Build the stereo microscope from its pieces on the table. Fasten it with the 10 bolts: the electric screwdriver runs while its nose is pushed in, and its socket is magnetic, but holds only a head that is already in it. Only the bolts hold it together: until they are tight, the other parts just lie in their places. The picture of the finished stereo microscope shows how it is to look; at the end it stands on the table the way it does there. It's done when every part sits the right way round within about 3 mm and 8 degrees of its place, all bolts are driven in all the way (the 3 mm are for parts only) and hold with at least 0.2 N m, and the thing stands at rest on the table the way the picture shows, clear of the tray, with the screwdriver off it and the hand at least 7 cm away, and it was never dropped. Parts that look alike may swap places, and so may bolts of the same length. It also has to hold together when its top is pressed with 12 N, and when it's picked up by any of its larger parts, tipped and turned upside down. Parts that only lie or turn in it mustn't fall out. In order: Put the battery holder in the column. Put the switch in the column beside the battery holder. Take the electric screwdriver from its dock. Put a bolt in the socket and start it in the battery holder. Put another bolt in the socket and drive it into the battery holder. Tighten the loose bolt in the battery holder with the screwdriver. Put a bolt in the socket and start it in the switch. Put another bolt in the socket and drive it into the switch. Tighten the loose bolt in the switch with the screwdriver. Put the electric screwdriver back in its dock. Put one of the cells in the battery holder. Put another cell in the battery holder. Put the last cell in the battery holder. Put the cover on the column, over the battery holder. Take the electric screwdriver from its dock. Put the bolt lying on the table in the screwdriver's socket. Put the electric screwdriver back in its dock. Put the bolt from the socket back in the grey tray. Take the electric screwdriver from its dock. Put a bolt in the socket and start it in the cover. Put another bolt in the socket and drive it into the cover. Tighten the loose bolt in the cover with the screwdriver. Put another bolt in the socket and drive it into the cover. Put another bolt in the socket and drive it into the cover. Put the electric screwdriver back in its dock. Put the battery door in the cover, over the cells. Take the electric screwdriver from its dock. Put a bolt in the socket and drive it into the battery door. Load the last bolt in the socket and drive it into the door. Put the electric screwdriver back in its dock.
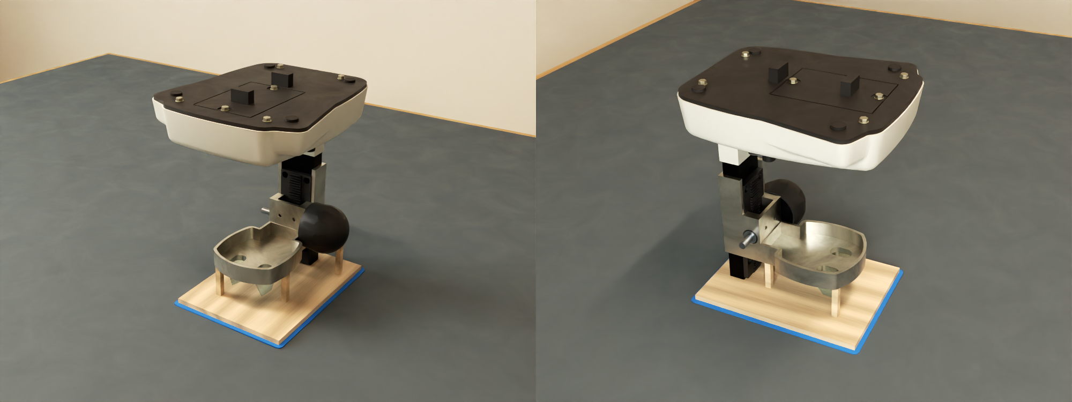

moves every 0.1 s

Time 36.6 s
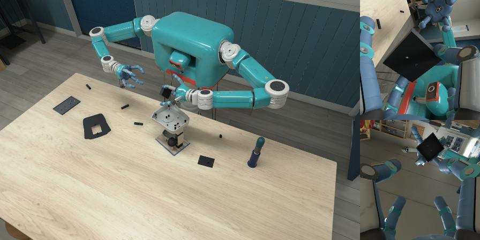C547 R445682490580501439553450568068t500459623i541500623m500540623r459500623e376678590 L483684471423523559450419467052t500532623i576500622m500467623r424500622e594665438

R501499501 L453492525504500512500
L455491523504500511500
L463493519504500509500
L474495513503500507500
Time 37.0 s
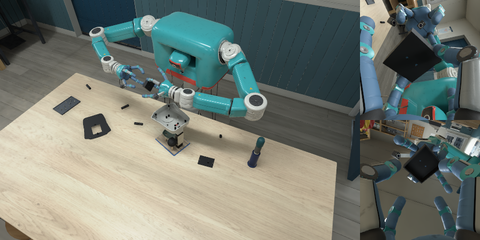C547 R445682490580501439553450568068t500459623i541500623m500540623r459500623e376678590 L463681481421506561464415462052t500532623i576500622m500467623r424500622e574678434

L486496507501499504500
L495498503501499502500
hold
L501498500500500500500
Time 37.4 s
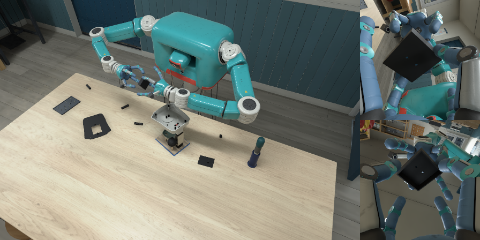C547 R445682490580501439553450568068t500459623i541500623m500540623r459500623e376678590 L457680484420500561469414460052t500532623i576500622m500467623r424500622e570682434

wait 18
Lm500516495
hold
hold
hold
hold
R502498500
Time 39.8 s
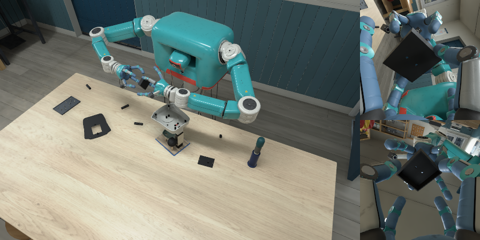C547 R445682490580501439553450568068t500459623i541500623m500540623r459500623e376678590 L457680484420501561469414460052t500532623i576500622m500467623r424500622e570682434

R506499497500500499500
R510499495500499498500
R512499494499499498500
R511499494
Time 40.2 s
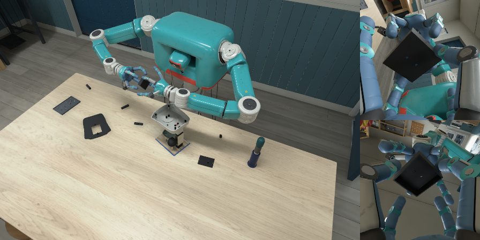C547 R449682488580499440551449569068t500459623i541500623m500540623r459500623e377680587 L457680484420501561469414460052t500532623i576500622m500467623r424500622e570682434

R509498495
R508497496
R506498496
R504499497
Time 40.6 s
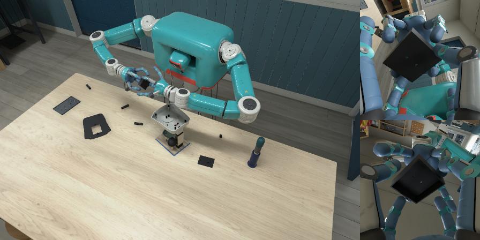C547 R452682485580499440551449569068t500459623i541500623m500540623r459500623e378681583 L457680484420501561469414460052t500532623i576500622m500467623r424500622e570682434

L500499501
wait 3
Rt500505500i495500500m500495500r505500500
hold
Rt500505500i495500500m500495500r505500500
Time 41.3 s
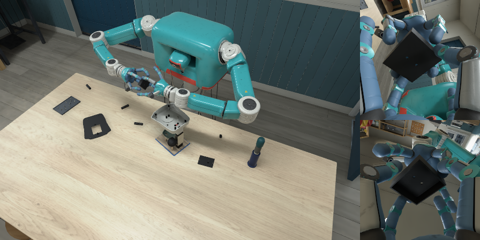C547 R452682485580499440551449569062t500462623i538500623m500538623r462500623e378681582 L457680484420501561469414460052t500532623i576500622m500467623r424500622e570682434

Rt500505500i495500500m500495500r505500500
Rt500505500i495500500m500495500r505500500
Rt500505500i495500500m500495500r501500500
Rt500501500i495500500m500495500
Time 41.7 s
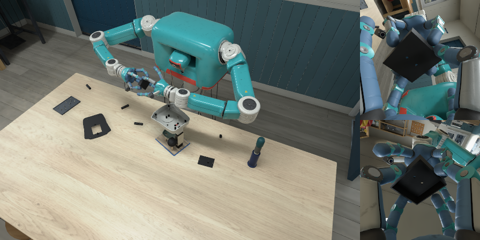C547 R452682485580499440551449569052t500467624i533500623m500532623r465500624e378681582 L457680484420501561469414460052t500532623i576500622m500467623r424500622e570682434

Ri499500500m500495500
Rm500495500
Rm500495500
Rt500503499i496500499m500498499r503500499
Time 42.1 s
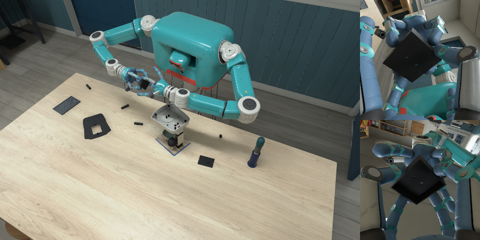C547 R452682485580499440551449569049t500466624i533500624m500528624r464500624e378681583 L457680484420501561469414460052t500532623i576500622m500467623r424500622e570682434

Rt500507498i491500497m500493497r509500498
Rt500510497i486500495m500488495r514500496
Rt500512497i483500495m500485495r516500496 Lt500489497
Rt500513496i482500494m500484494r518500495 Lt500488496m500518494
Rm500484494 Lt500489497m500516495
Lt500496499m500507499
Lt500501500m500499500
Lt500502500m500498500
Lt500503500m500497500
Lt500504500m500496500
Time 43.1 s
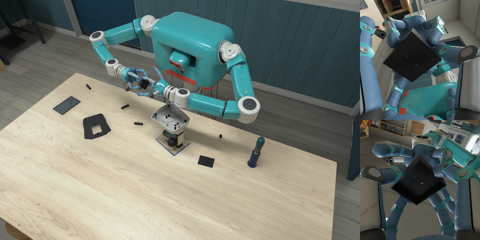C547 R452682485580499440551449569046t500468623i531500623m500527623r466500623e378681582 L457680484420501561469414460056t500535623i576500622m500465623r424500622e570682434

Lt500510500i509500496m500490500r491500496
Li512500494r488500494
Lt500507500i515500491r485500491
Li510500492r490500492
